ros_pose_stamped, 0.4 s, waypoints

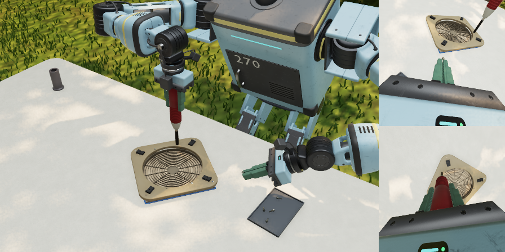R 402 -136 190, -1 0 -100, -1 100 0, 36. L 427 138 68, 38 -78 -50, -90 -43 -1, 2. Base. Camera 1142 477 837, -63 -48 -61, -59 81 -2
right_pose: {position: {x: 0.4016, y: -0.1359, z: 0.1899}, orientation: {x: 0.003, y: -1.000, z: 0.001, w: 0.004}}
right_gripper: {position: 0.0356}
left_pose: {position: {x: 0.4270, y: 0.1384, z: 0.0684}, orientation: {x: 0.731, y: -0.463, z: 0.426, w: 0.264}}
left_gripper: {position: 0.0016}
base: {forward: 0.0000, left: 0.0000, turn_left: 0.000}

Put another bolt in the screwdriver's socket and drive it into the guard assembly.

right_pose: {position: {x: 0.4015, y: -0.1358, z: 0.1869}, orientation: {x: 0.003, y: -1.000, z: 0.003, w: 0.003}}
right_gripper: {position: 0.0256}
left_pose: {position: {x: 0.4308, y: 0.1209, z: 0.0715}, orientation: {x: 0.713, y: -0.404, z: 0.500, w: 0.280}}
left_gripper: {position: 0.0001}
